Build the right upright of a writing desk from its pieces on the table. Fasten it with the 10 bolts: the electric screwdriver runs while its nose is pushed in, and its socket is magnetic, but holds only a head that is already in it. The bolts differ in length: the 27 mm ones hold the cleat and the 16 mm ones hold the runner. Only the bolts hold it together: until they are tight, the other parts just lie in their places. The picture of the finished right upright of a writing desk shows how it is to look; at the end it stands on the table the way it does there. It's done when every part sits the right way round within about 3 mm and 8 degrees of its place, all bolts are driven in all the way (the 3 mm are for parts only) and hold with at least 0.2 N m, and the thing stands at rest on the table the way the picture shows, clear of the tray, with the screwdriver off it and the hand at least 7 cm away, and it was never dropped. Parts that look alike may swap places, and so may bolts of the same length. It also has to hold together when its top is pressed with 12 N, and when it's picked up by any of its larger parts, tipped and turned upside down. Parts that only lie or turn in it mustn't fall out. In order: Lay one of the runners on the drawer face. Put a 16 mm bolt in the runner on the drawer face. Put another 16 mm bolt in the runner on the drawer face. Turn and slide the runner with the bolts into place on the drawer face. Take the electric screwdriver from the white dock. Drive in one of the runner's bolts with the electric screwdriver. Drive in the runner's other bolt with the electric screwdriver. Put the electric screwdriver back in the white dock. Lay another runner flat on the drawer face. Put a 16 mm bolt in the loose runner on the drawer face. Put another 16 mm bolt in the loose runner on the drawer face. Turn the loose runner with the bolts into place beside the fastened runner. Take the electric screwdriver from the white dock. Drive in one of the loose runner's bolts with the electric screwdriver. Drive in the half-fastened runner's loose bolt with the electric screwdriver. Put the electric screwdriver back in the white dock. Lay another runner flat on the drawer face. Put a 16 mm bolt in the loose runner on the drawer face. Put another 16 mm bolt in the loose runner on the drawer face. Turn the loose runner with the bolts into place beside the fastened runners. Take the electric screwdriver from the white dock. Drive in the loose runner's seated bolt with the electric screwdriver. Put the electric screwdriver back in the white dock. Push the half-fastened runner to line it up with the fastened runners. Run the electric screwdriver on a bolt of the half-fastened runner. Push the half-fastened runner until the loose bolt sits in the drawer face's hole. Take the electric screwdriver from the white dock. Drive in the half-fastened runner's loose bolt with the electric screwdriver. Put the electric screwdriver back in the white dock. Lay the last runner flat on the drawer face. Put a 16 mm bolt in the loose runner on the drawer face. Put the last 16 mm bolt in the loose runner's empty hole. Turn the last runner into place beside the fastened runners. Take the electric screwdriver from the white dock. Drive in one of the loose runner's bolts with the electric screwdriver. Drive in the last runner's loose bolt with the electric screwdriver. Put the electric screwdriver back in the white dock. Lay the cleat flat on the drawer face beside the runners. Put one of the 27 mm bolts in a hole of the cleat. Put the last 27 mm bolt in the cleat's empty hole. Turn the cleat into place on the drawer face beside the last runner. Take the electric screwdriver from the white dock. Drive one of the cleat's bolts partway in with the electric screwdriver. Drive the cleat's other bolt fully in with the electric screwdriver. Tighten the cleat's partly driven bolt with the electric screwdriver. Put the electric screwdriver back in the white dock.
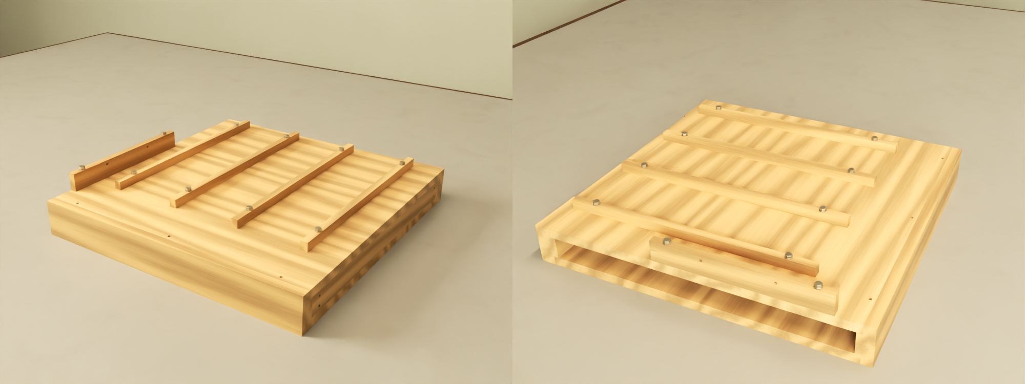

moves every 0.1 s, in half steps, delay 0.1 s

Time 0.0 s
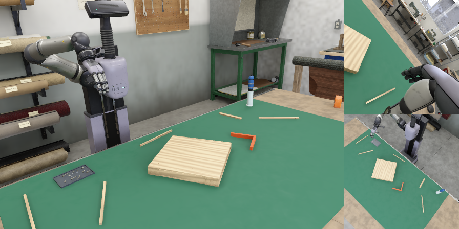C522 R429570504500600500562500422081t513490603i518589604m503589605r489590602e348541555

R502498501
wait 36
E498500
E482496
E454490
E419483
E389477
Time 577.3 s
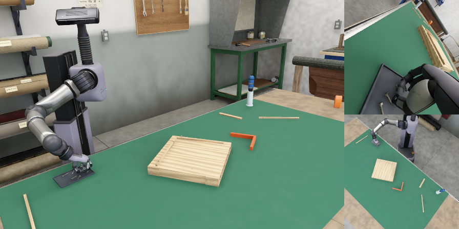C522 R397665503500600500592500538000t515534589i516545590m506538553r492536547e334611550

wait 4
Re503376460
hold
R502502502500500500500i500495498
hold
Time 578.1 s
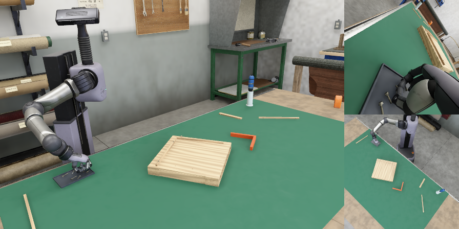C522 R397665503500600499592500539000t515534589i516545591m506538553r492536547e333602548

hold
Ri501495497
hold
hold
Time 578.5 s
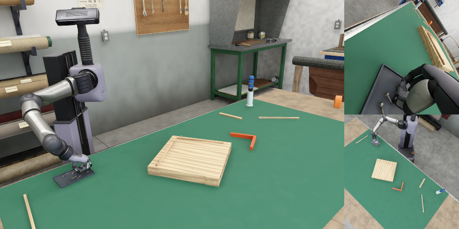C522 R397665503500600500592500538000t515534589i516545591m506538553r492536547e334595546

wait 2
Rt500503499i501496498
Rt500502500i501497499
R502498500
R502496502t500501500i500498499m500499501r500499501
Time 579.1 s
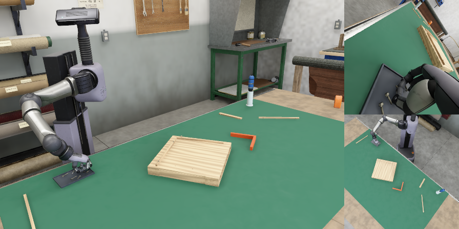C522 R397665503500600500592500538000t515534589i516545591m506538553r492536547e334595546

R502490502m500499502r500499502
R502482502
R502474502t500501500i500499499m500500502r500499502
R502470502m500500502
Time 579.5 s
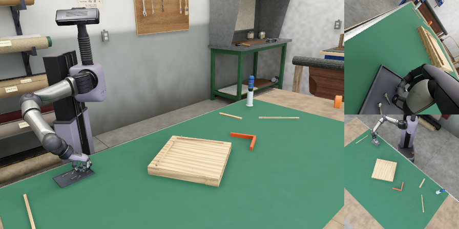C522 R397663503500600500592500538000t515534590i516545591m506537555r492535549e334594546

R502472500r500500502
Rm500500502
Rr500500501
R502496502
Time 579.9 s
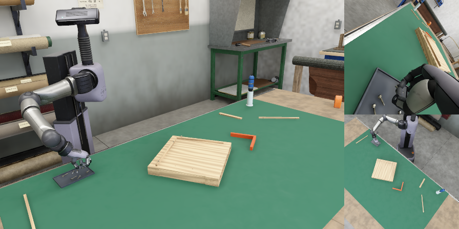C522 R397660503500600500592500538000t515534590i516545591m506537557r492535551e333593546

hold
Rr500500501
hold
Ri500499500
hold
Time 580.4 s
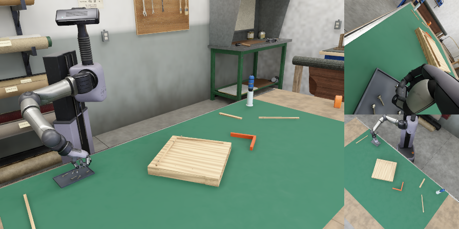C522 R397659503500600500592500538000t515534590i516545591m506537557r492535552e333593546

hold
hold
hold
hold
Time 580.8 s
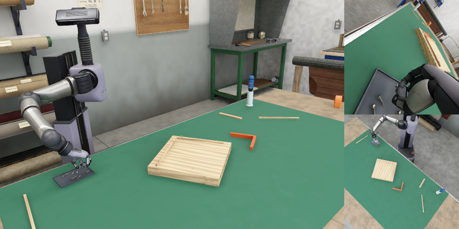C522 R397659503500600500592500538000t515534590i516545591m506537557r492535552e333593546

hold
hold
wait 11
R502480502
R502452502
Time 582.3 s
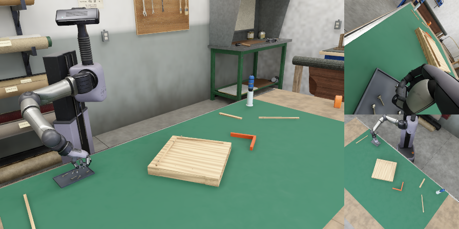C522 R397659503500600500592500538000t515534590i516545591m506537557r492535552e333593546

R508424501500502500500
R522404502498506500500
R548414502496514502500
R576442504492522501500
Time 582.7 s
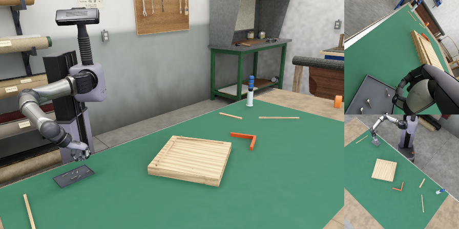C522 R399648503500600499593500537000t515534590i516545591m506537557r492535552e332590547

R600470506490530501500i500498499
R614488507490534501500
R620494508488536501500
R622496510488536501500
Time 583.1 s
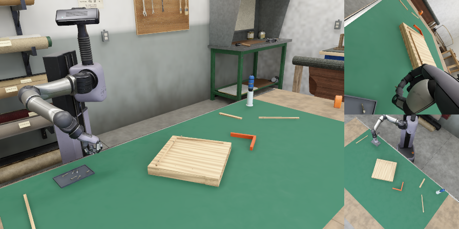C522 R414643503498600494598503521000t515534590i516545591m506537557r492535552e335585544

R621496512488536501500
R619494514488536499500
R619494514488536499500
R619494512488536499500
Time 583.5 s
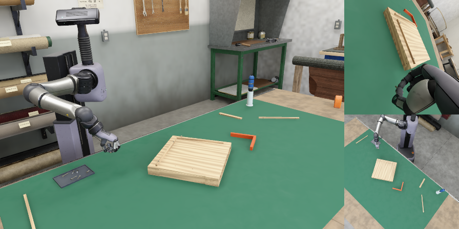C522 R432642504495599489600505502000t515534590i516545591m506537557r492535552e345581539

R620496510488536499500
R618498507488536499500
R618500505488536499500
R616498505486538499500
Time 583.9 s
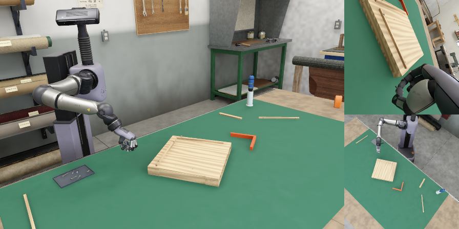C522 R451642505492598484598505483000t515534590i516545591m506537557r492535552e358582533

R616498507486538501500
R618496507486538501500
R618496507488536501500
R618496509488536501500
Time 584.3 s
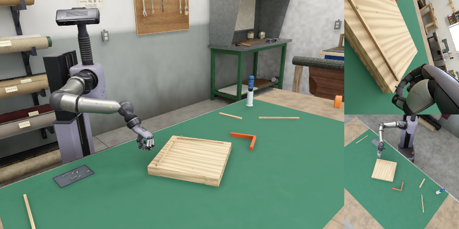C522 R469642506488597479593504463000t515534590i516545591m506537557r492535552e376588530

R612496509488536501500
R606496510488534501500
R582496509490526499500
R550498506
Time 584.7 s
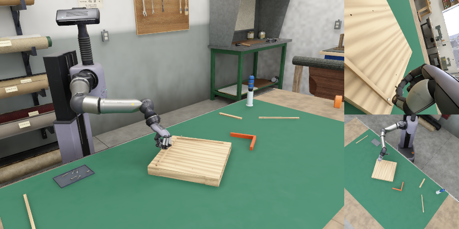C522 R487642507483596477584502446000t515534590i516545591m506537557r492535552e396594533

hold
hold
R500498502498500500500
hold
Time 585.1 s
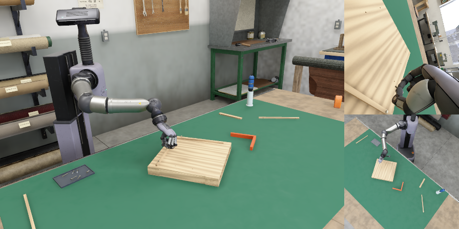C522 R491642507482595476582501442000t515534590i516545591m506537557r492535552e404595536

hold
hold
B502500503
B512498515
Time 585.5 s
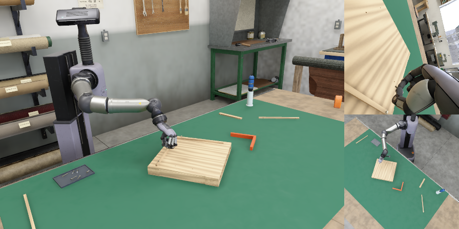C522 R491642507482595475582500442000t515534590i516545591m506537557r492535552e404595536

B527496532
B540494548
B547494557
B549494559
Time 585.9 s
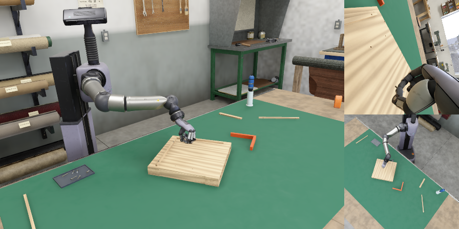C522 R517642519485595473588500452000t515534590i516545591m506537557r492535552e423595537

B544494552
B532495539
B517498522
hold
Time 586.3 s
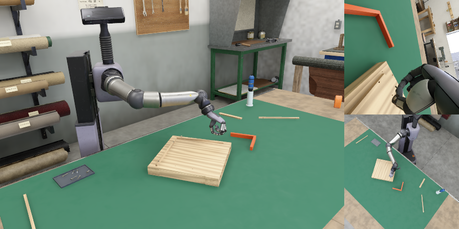C522 R551643538488595471593501464000t515534590i516545591m506537557r492535552e456595544

hold
hold
hold
hold
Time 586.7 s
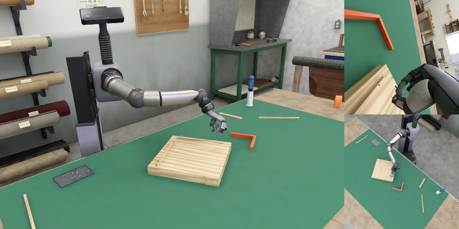C522 R550642538489595471594500465000t515534590i516545591m506537557r492535552e459595544

hold
Rt499501499
hold
hold
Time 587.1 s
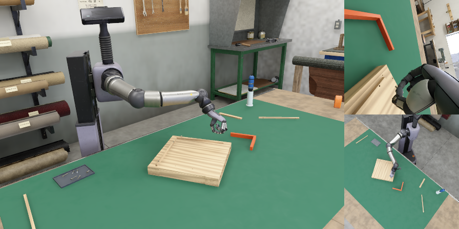C522 R550642539489595471594500465000t515534590i516545591m506537557r492535552e459595545

hold
hold
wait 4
R499508502496500501500
R501520504490500503500
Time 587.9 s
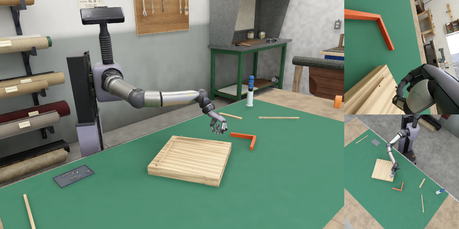C522 R550642539489595471594500465000t514534590i516545591m506537557r492535552e459595545

R500528506484500505500
R500530506478500507500t501501500
R501528504478500507500
R499524504480500508500
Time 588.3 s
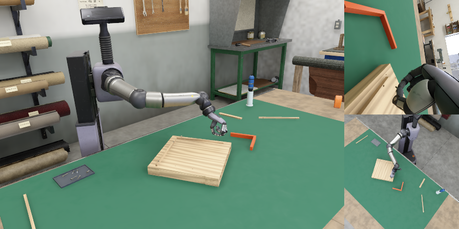C522 R550646539487593465594500465000t514534590i516545591m506537557r492535552e460596546

R499518504485500506500
hold
hold
hold
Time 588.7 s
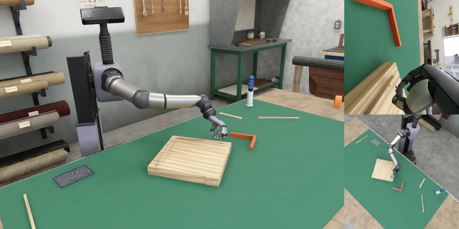C522 R550649539484589457594500465000t515534590i516545591m506537557r492535552e463597548

hold
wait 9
Rt500502499
hold
hold
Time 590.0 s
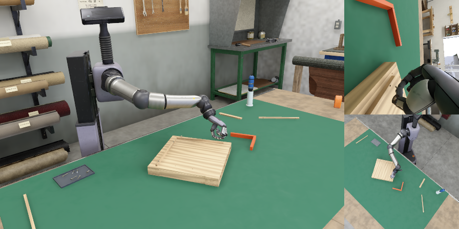C522 R550649539484589456594500465000t515534590i516545591m506537557r492535552e463597548

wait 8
Ri500499500
hold
Rt500501500
Rt501500500i500500499
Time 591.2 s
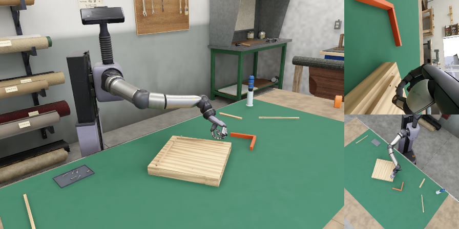C522 R550649539484589456594500465000t515534590i516545591m506537557r492535552e463597548

Rt500499500i500501499
Rt500497500i500503500
Rt500495500i500504500
Ri499504501m500500502r500499502
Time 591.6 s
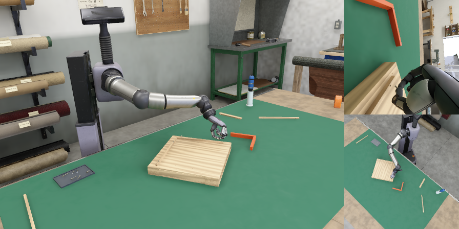C522 R550649539484589456594500465000t515533590i516546591m506537558r492535552e463597548

Rt500497500i499503500m500500503r500499503
Rm500500504
Ri500501500r500500502
hold
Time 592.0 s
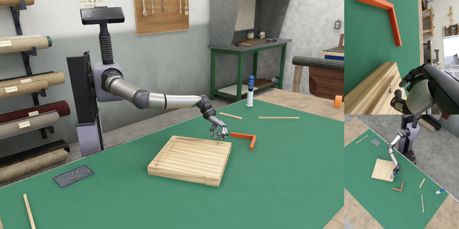C522 R550649539484589456594500465002t515529590i515550591m506537561r492534554e463597548

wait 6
R503492510495500502500
R506486519488500504500
R508482520476500509500
R506482515466500512500
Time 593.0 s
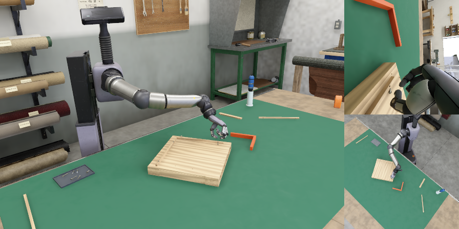C522 R551649540483587455594500465003t515528590i515550591m506537562r492534555e464597549

R504482508461500514500
R501484503461500514500
R499488502471500511500
hold
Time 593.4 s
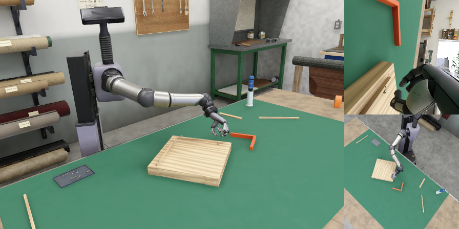C522 R551646541477576439594500465003t515528590i515550591m506537562r492534555e468597553

hold
hold
hold
hold
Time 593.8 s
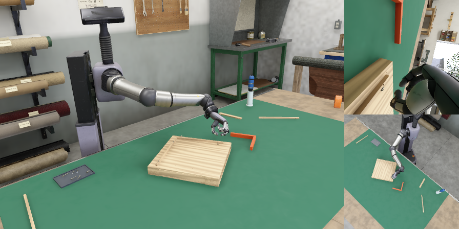C522 R551645540475571434594500465003t515528590i515550591m506537562r492534555e470597555

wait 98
R497494501
R494472498510490501500
R491442497523478502500
R487410494535464502500
R486390493546456501500
